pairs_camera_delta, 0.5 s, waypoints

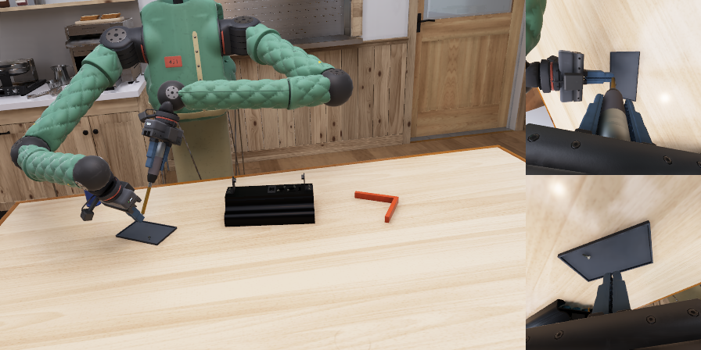R -352 120 1248, 35 60 72, -83 -16 53, 2. L -310 -29 1270, -23 97 -7, 57 19 80, 31. Base. Camera 635, -8 -92 -39

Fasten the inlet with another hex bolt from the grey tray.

R: position x=+0 y=+0 z=+0 grip=-1 | L: position x=-2 y=+0 z=-1 rotation rx=+0.6 ry=-2.4 rz=+0.0 grip=-10 | base forward=+0 left=+0 turn_left=+0.0
